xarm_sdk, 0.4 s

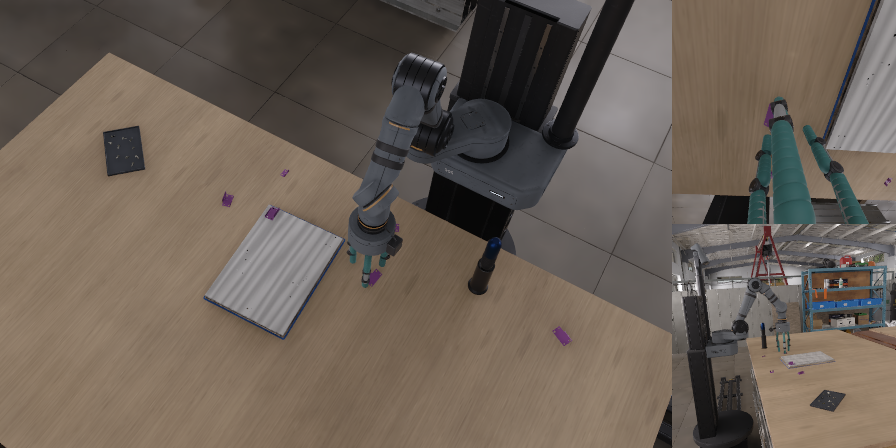R 477 -72 30, 1 0 -100, 82 -58 1, 64. Base. Camera 1207 264 1475, -46 -27 -84, -52 85 2
arm.set_servo_cartesian([476.5, -71.8, 29.9, 179.7, -0.1, 54.7])
arm.set_gripper_position(427)
base.move(0.0, 0.0, 0.0)

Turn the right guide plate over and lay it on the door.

arm.set_servo_cartesian([476.6, -71.8, 26.9, 180.1, 0.1, 54.3])
